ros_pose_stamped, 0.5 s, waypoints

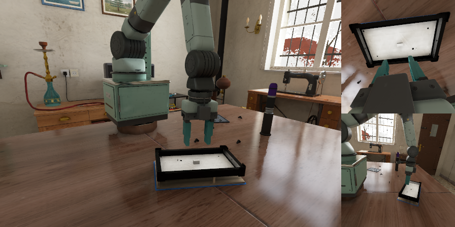R 417 22 86, 0 0 -100, -36 -93 0, 56. Camera 793 -322 307, -81 53 -27, 54 84 2
pose: {position: {x: 0.4171, y: 0.0225, z: 0.0863}, orientation: {x: 0.983, y: -0.185, z: 0.000, w: 0.001}}
gripper: {position: 0.0559}

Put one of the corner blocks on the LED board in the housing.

pose: {position: {x: 0.3057, y: 0.1190, z: 0.0776}, orientation: {x: 0.999, y: -0.037, z: 0.000, w: 0.001}}
